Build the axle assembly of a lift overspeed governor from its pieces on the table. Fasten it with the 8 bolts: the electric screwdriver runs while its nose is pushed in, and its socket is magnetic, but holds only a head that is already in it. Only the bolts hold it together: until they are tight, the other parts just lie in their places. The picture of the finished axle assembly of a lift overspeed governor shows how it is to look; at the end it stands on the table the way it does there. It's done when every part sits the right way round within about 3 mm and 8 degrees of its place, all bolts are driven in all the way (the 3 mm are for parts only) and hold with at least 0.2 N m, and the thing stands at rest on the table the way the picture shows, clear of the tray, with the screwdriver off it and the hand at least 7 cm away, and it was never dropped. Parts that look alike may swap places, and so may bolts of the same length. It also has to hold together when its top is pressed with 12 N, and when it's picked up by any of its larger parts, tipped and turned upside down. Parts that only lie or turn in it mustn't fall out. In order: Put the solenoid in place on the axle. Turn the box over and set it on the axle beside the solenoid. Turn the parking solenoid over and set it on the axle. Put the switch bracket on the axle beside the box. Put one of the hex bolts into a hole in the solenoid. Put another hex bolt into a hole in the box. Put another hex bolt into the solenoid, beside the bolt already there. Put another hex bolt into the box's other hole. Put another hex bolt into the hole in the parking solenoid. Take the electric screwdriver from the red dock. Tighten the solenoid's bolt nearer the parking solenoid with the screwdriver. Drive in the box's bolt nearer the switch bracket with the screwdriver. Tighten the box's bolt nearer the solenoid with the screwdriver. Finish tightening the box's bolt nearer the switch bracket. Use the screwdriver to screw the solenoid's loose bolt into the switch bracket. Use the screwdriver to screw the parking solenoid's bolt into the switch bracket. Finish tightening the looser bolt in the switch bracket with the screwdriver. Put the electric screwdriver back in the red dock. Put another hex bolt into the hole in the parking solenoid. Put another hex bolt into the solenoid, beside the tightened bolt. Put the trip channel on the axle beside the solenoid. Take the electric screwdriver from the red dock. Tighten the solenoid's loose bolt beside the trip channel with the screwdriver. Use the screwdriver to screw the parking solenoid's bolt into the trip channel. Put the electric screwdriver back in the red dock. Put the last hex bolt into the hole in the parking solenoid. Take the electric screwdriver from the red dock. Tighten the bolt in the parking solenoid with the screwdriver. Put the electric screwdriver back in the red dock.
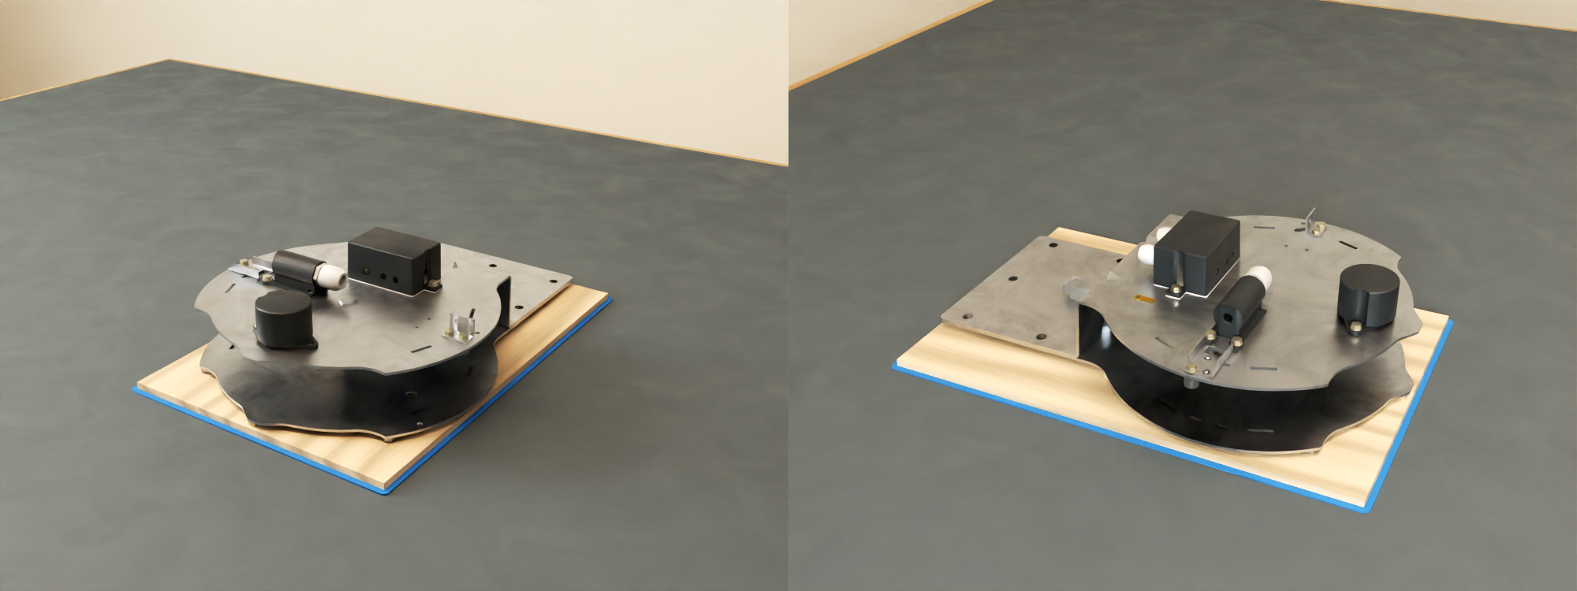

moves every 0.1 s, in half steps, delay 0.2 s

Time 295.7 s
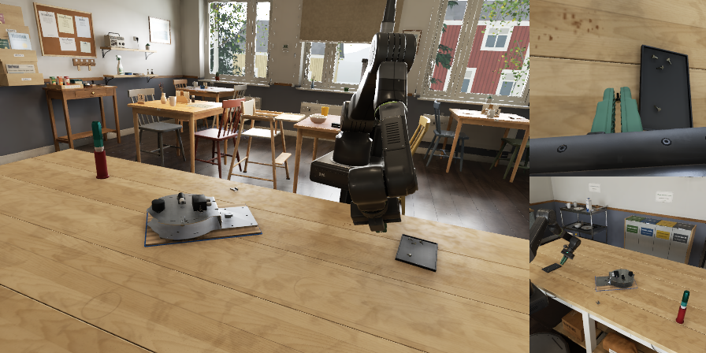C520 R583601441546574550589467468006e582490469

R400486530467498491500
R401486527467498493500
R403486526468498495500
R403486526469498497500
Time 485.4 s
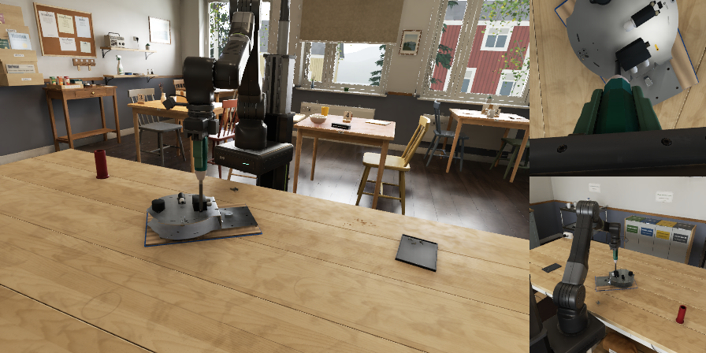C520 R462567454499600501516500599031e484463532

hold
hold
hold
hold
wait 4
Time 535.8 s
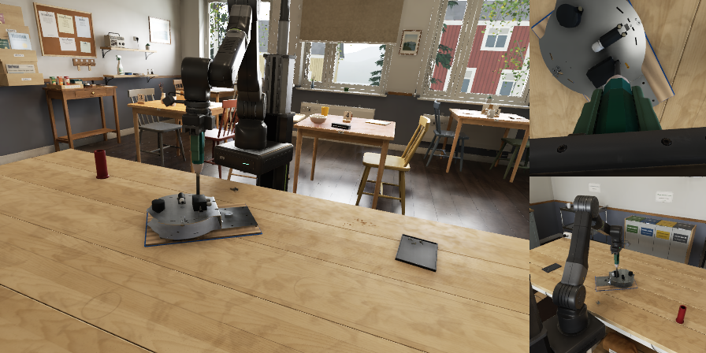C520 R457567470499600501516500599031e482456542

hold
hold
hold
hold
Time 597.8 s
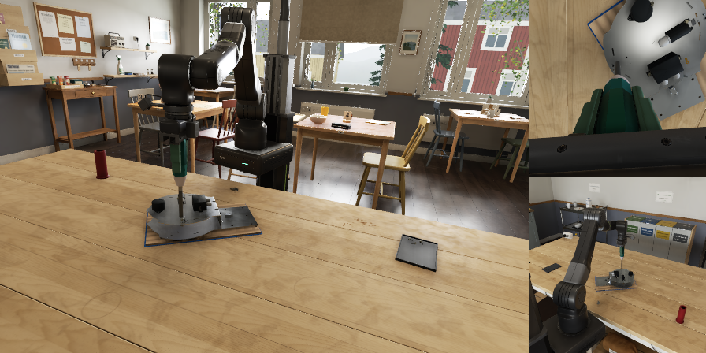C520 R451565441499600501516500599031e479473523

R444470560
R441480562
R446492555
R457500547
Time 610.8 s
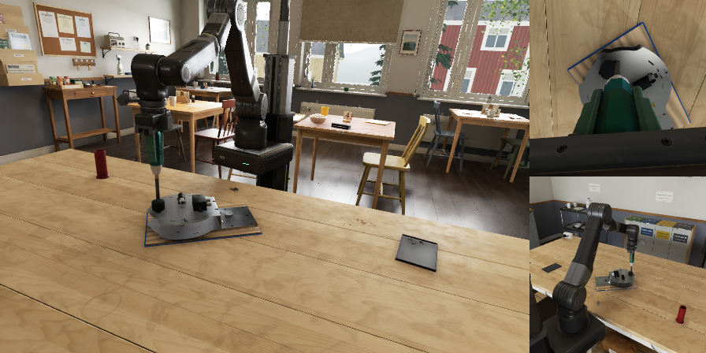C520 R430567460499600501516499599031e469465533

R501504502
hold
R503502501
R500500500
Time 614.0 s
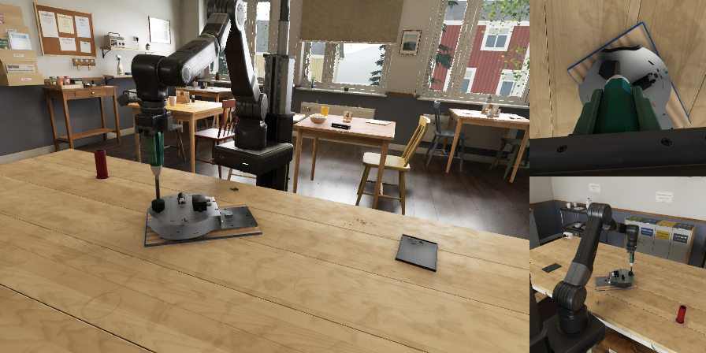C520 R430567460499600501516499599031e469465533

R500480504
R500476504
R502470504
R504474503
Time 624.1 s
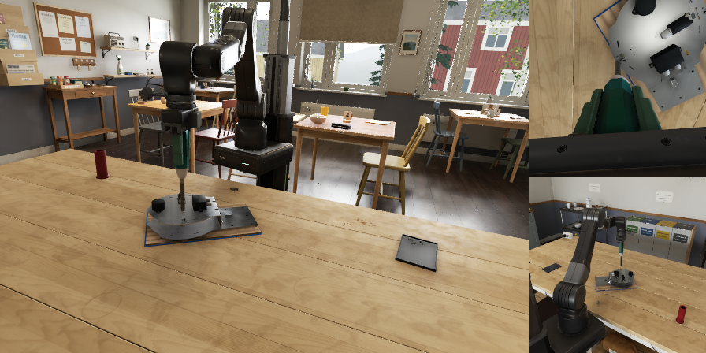C520 R453560437499600501516499599031e480474522

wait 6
R499498503
R497500504
R497506504
R496510505
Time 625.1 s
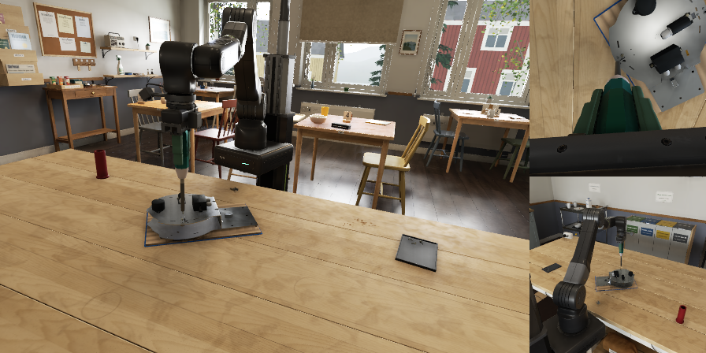C520 R453560437499600501516499599031e480474522

R497514506
R497514504
R499514503
R499508503
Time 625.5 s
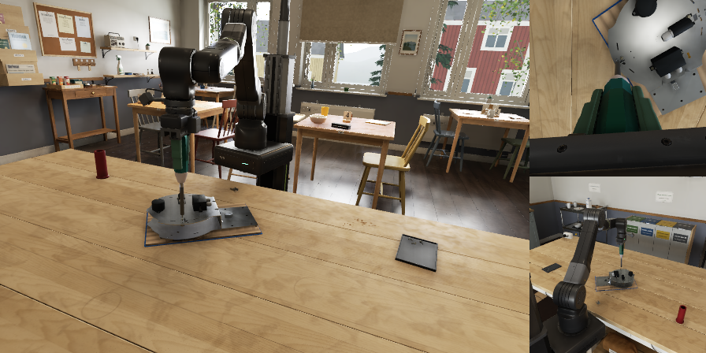C520 R453563437499600501516499599031e480474521

R499502503
hold
hold
hold
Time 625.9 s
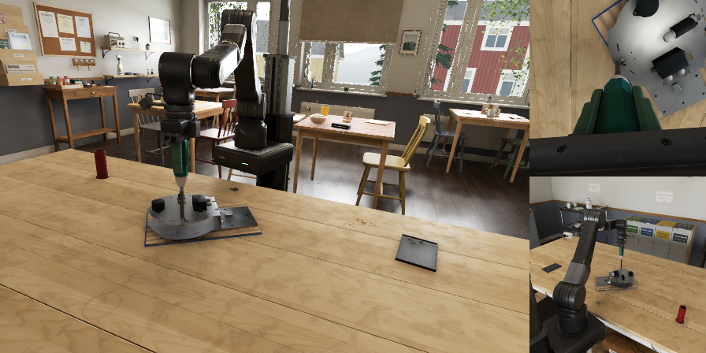C520 R453565437499600501516499599031e480475520

hold
hold
hold
hold
hold
hold
R500496504
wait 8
R499500503
R499504503
R499504503
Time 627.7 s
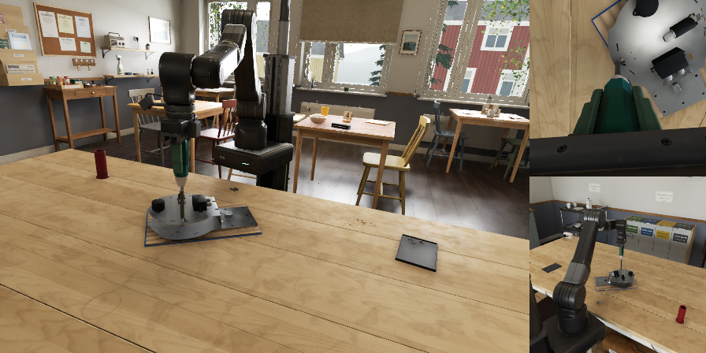C520 R453565437499600501516499599031e480475521

hold
hold
hold
hold
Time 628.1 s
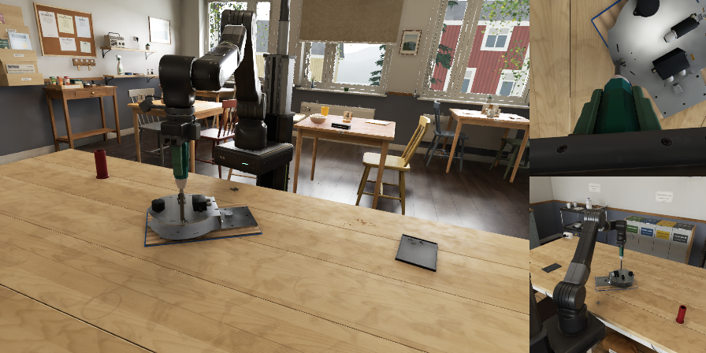C520 R453567437499600501516499599031e480476520

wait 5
R501498502
hold
hold
hold
hold
R499498503
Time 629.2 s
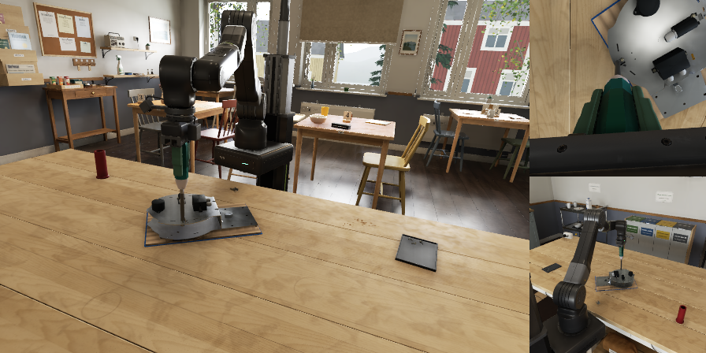C520 R453567437499600501516499599031e480476520

R499500503
R499502503
hold
R499502503
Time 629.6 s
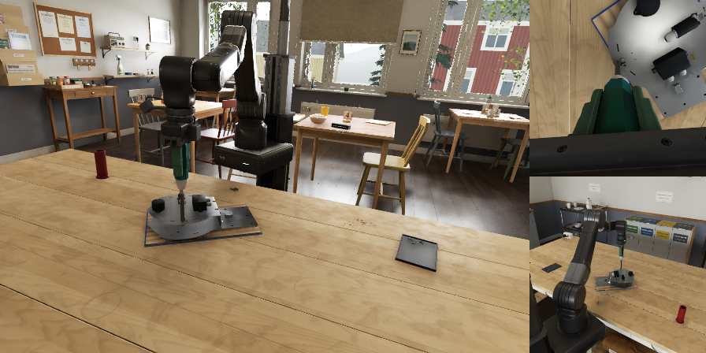C520 R453567437499600501516499599031e480476520

hold
hold
hold
hold
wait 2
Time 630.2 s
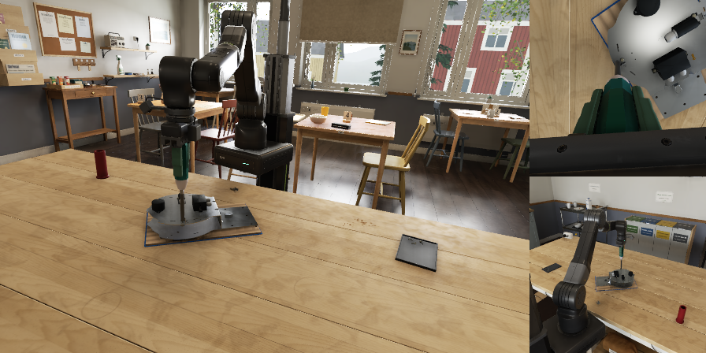C520 R453567437499600501516499599031e480476520

hold
hold
hold
hold
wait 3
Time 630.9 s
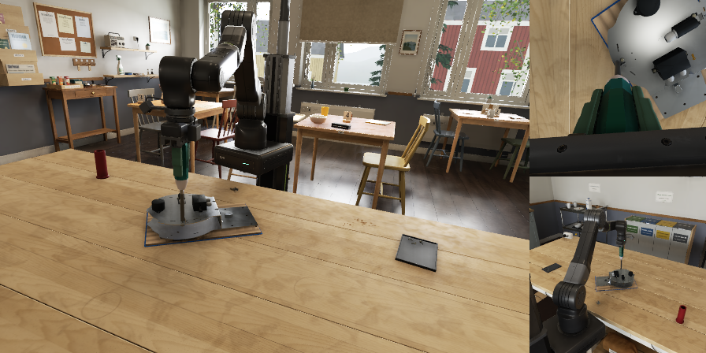C520 R453567437499600501516499599031e480476520

hold
hold
hold
hold
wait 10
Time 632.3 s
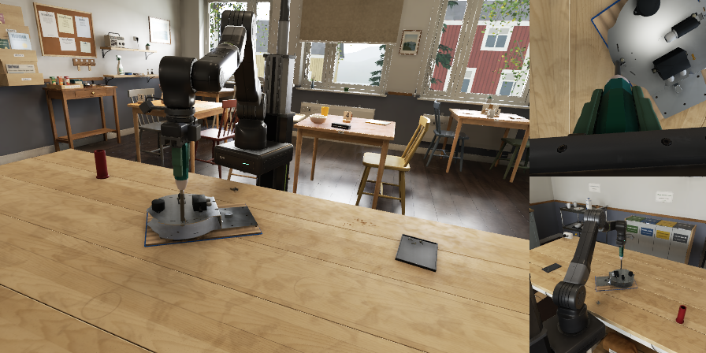C520 R453567437499600501516499599031e480476520

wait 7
R499500503
R499498503
R499496503
R499494503
hold
hold
R499494503
hold
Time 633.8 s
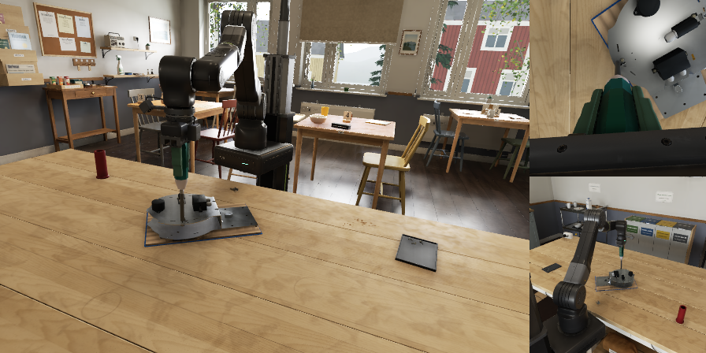C520 R453567437499600501516499599031e480476520

R497496504
R497498504
R499500503
R501502502
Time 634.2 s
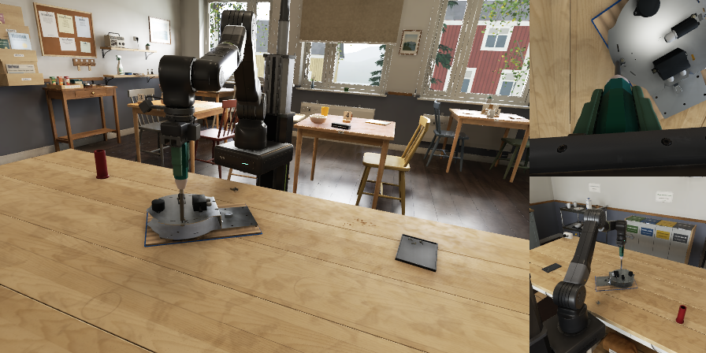C520 R452567437499600501516499599031e480476520

hold
R499500503
hold
hold
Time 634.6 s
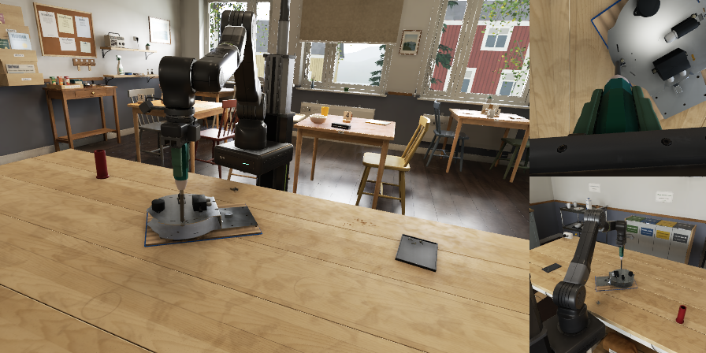C520 R453567437499600501516499599031e480476520

hold
hold
hold
hold
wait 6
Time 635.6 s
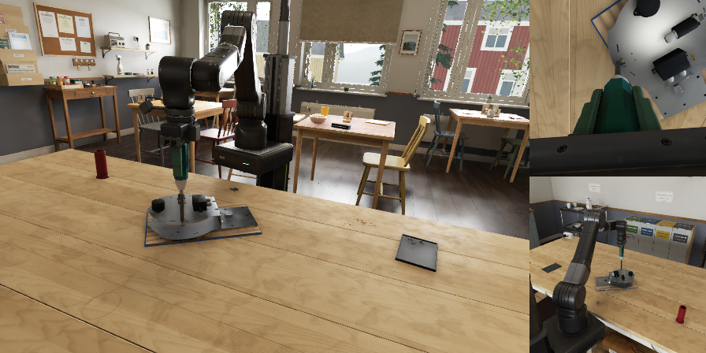C520 R452567437499600501516499599031e480476520

hold
hold
hold
hold
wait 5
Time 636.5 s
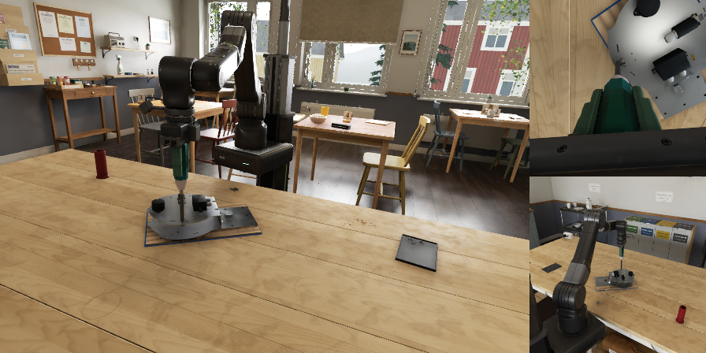C520 R452567437499600501516499599031e480476520

hold
hold
hold
hold
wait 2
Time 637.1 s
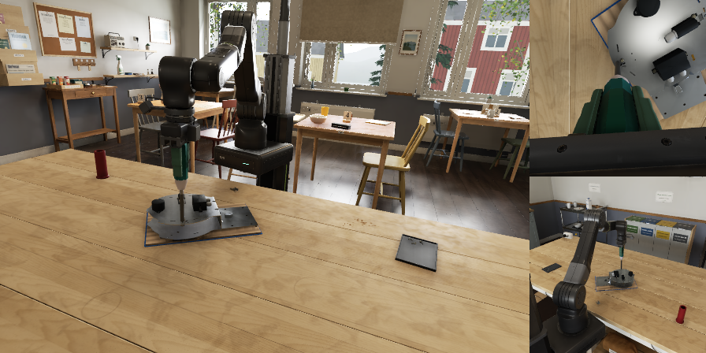C520 R452567437499600501516499599031e480476520

hold
hold
hold
hold
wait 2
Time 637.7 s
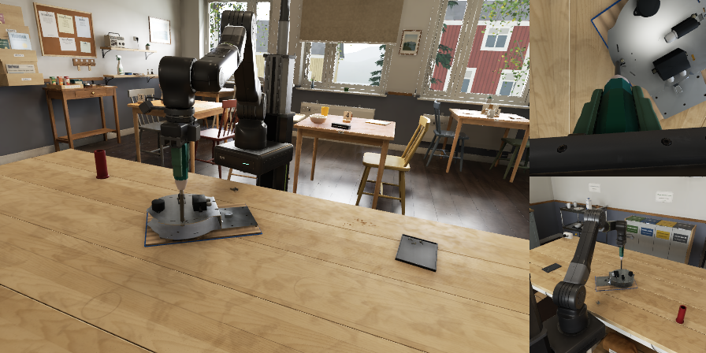C520 R452567437499600501516499599031e480476520

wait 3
R499502503
R501504502
R500506500
R500506500
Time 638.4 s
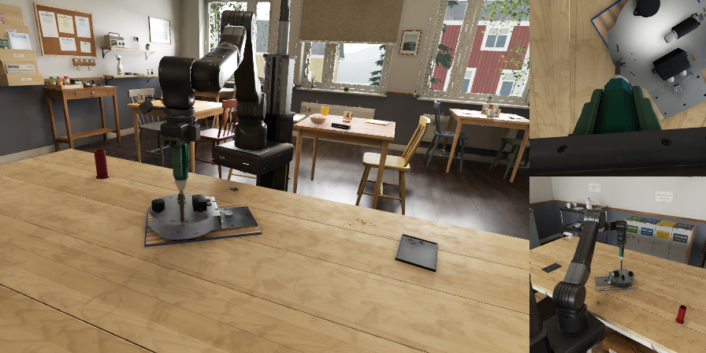C520 R452567437499600501516499599031e480476520

R499506503
R499506503
R499506503
hold
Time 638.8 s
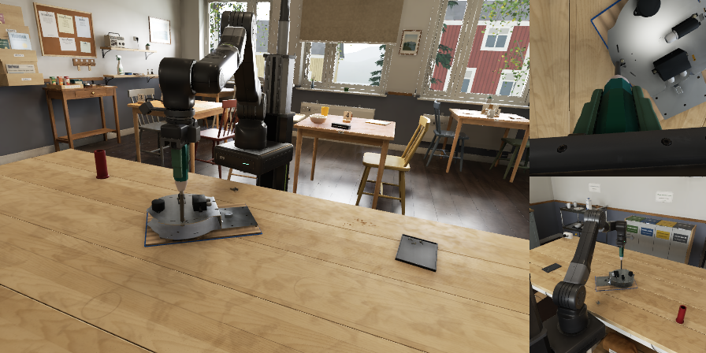C520 R452568437499600501516499599031e480477519

hold
hold
hold
hold
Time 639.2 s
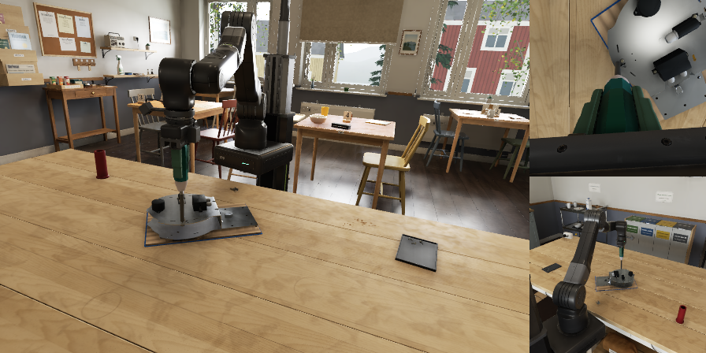C520 R452568437499600501516499599031e480477519

R501506502
hold
hold
R499504503
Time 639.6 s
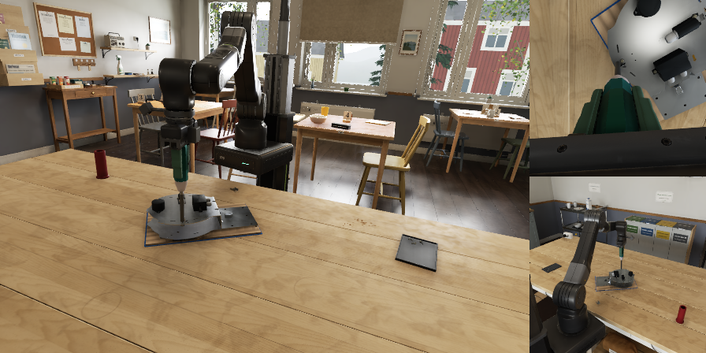C520 R453568437499600501516499599031e480477519

hold
hold
R499506503
hold
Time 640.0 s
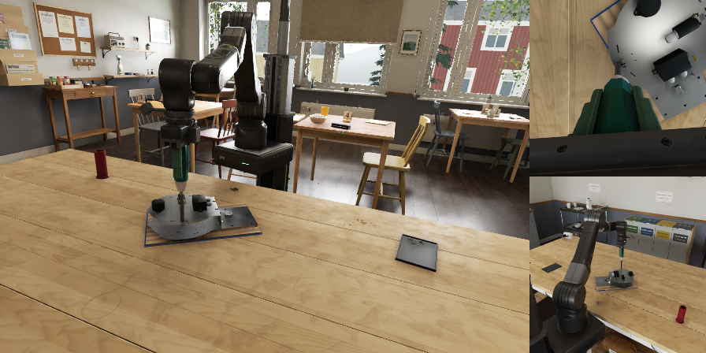C520 R452568437499600501516499599031e480477519

hold
hold
hold
hold
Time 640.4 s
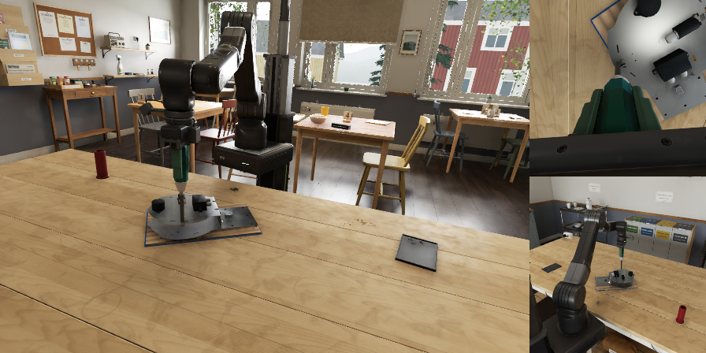C520 R452569437499600501516499599031e480477519

hold
hold
R501506502
hold
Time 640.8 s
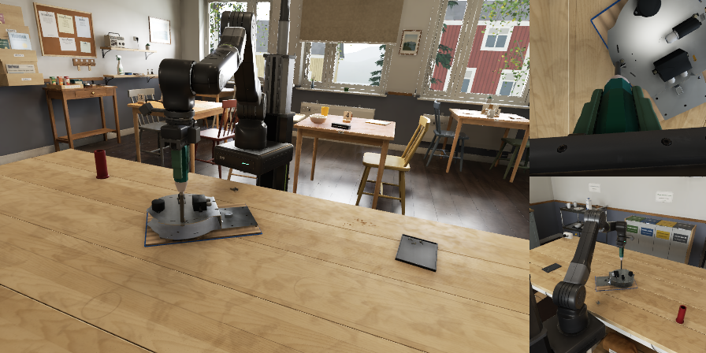C520 R452569437499600501516499599031e480477519

hold
hold
hold
hold
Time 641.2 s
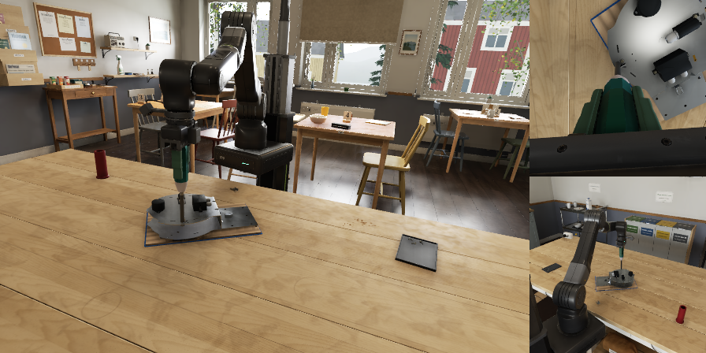C520 R453569437499600501516499599031e480477519

hold
hold
hold
hold
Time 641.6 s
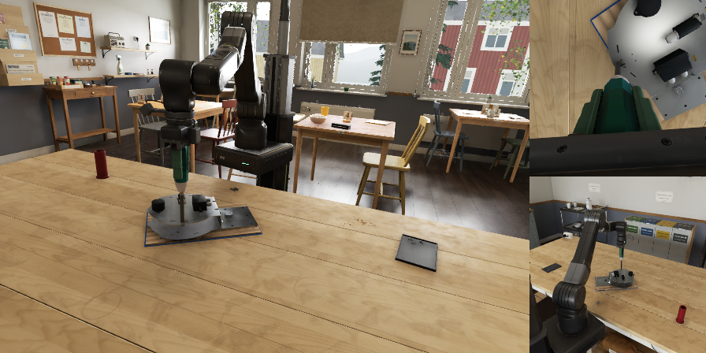C520 R453569437499600501516499599031e480477519

R499506503
hold
hold
hold
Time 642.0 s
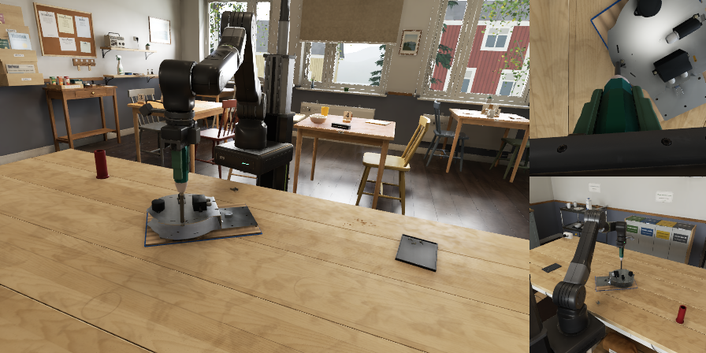C520 R452569437499600501515499599031e480477519

hold
hold
hold
hold
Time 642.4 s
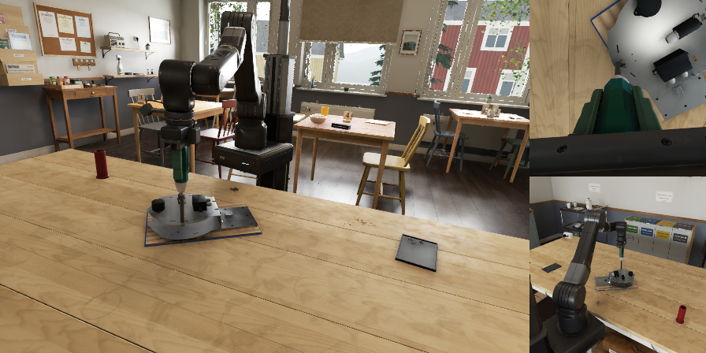C520 R452569437499600501516499599031e480477519

hold
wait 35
R499502503
R499496503
R499488503
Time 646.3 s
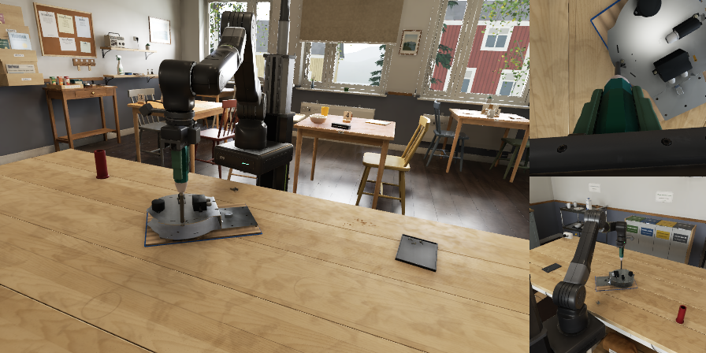C520 R452569437499600501516499599031e480477519

R497480506
R496474509
R494472515
R498486513
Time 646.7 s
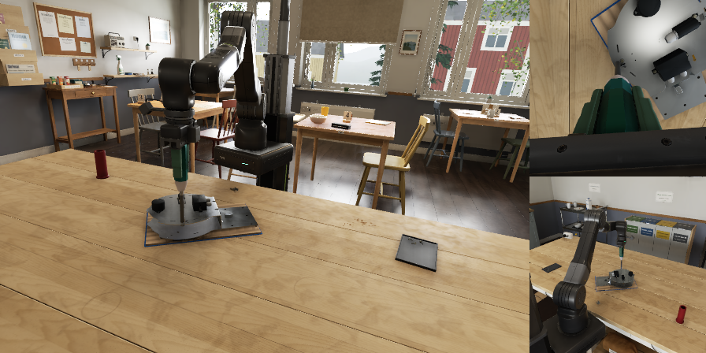C520 R452568437499600501516499599031e480476520

R498498508
R498502505
hold
hold
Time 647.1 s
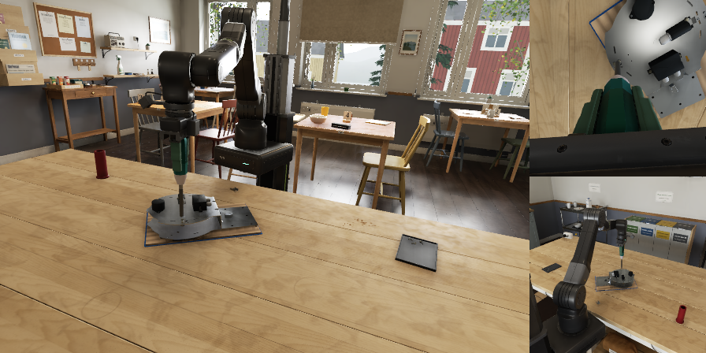C520 R452565439499600501516500599031e480474522

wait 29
R499498503
hold
R500500504
R500502504
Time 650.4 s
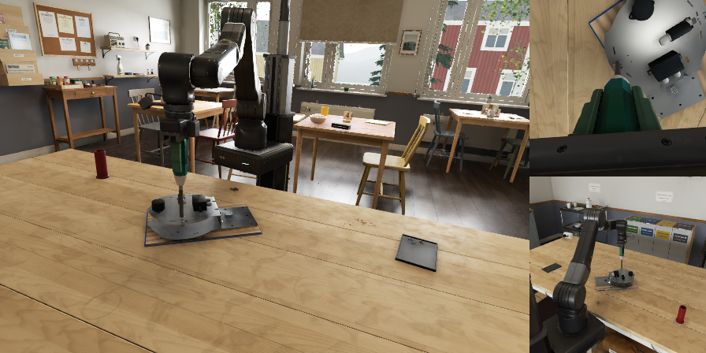C520 R452565439499600501516499599031e480474522

R500504504
R500504504
R499504503
R501504502
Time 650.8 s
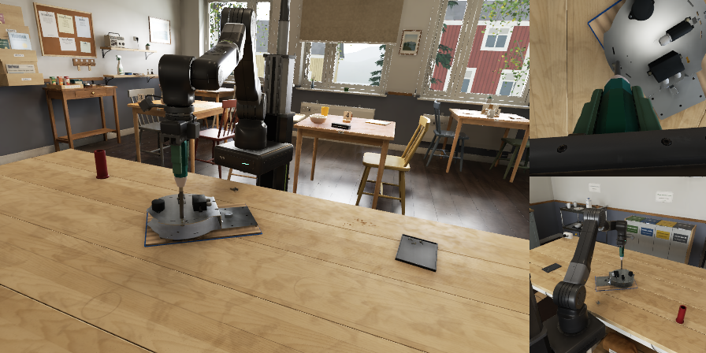C520 R452567440499600501516499599031e479474522

R499506503
R499508503
R499508503
R499508503
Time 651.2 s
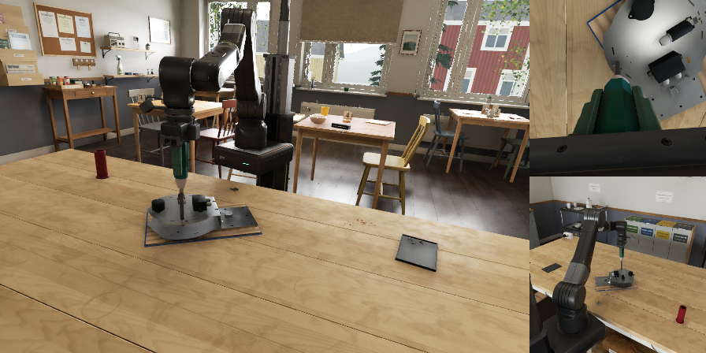C520 R452568440499600501516499599031e480474521

R499508503
hold
R499506503
hold
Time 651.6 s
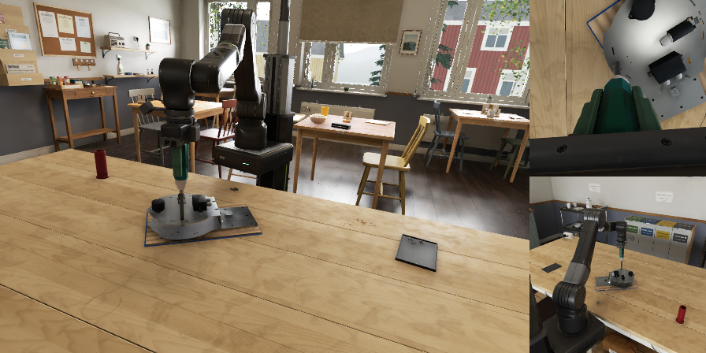C520 R452568440499600501516499599031e479475521

hold
R499506503
hold
hold
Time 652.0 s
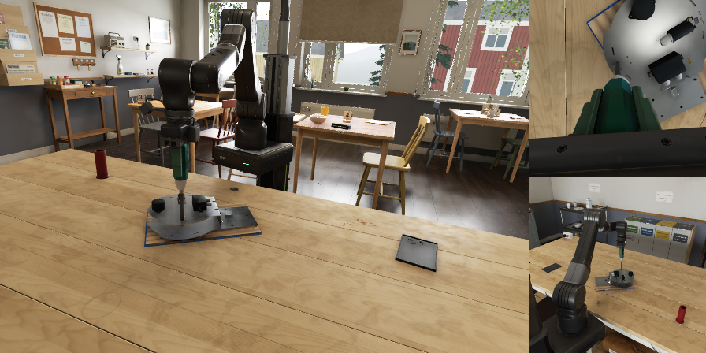C520 R452568440499600501516499599031e479475521

hold
R499506503
hold
hold
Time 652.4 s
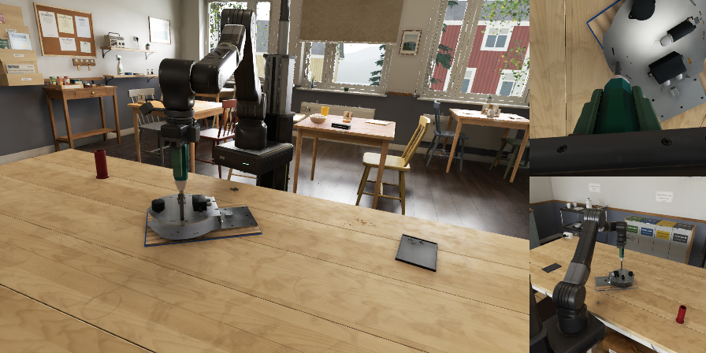C520 R452569440499600501516499599031e479475521

hold
hold
R499506503
hold
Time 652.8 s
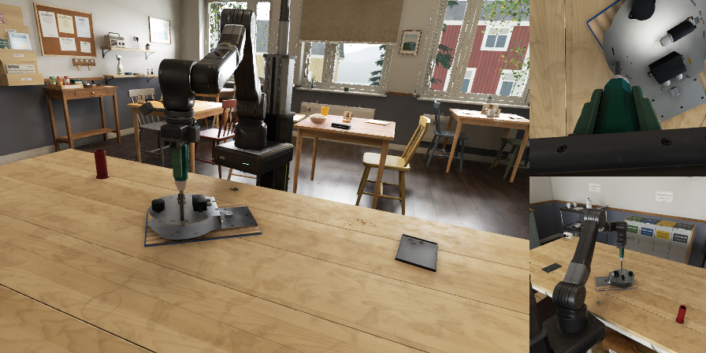C520 R452569440499600501516499599031e479475521

hold
R499506503
hold
hold
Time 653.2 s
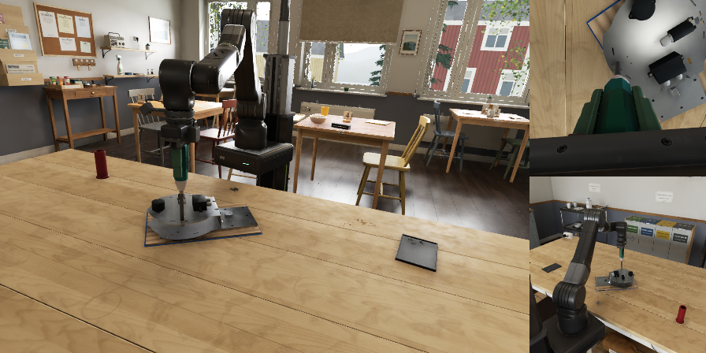C520 R452569440499600501515499599031e479475521

hold
R499506503
hold
hold
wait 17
